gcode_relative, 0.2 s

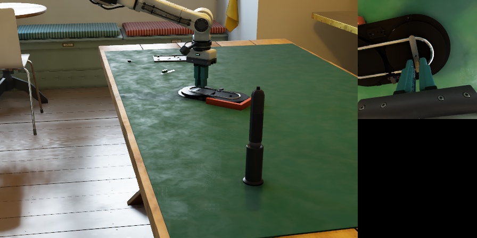R 906 277 37, 0 0 -100, -72 69 0, 13. Base. Camera 463 -1547 578, 18 92 -34, 98 -19 0

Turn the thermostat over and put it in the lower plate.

G91 G1 X-0.2 Y-0.3 Z25.2
